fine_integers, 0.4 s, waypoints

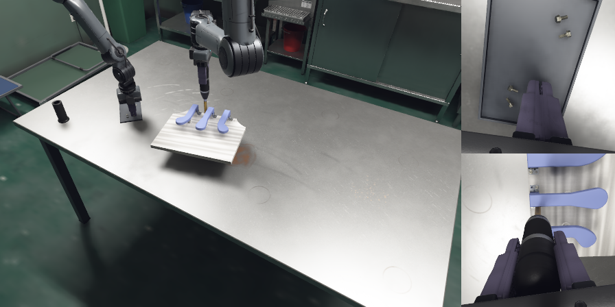R 226 -69 259, 0 1 -100, -97 -26 0, 36. L 203 282 16, 5 4 -100, 63 -77 0, 2. Base. Camera -762 -586 900, 68 28 -68, 39 -92 1
22638,-6906,25901,-24852,19078,126,3599,20325,28194,1581,-29371,-10473,-896,160,0,0,0

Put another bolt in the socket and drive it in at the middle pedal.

22620,-6887,26095,-25032,18898,173,0,20272,28239,1386,-29306,-10590,-935,6,22,-43,-1
